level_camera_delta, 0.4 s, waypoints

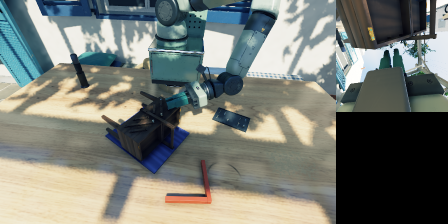R 11 352 448, -95 25 -21, 22 1 -98, 10. Camera 502, 1 66 75, 100 -1 0

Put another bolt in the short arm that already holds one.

R527488506504491484504
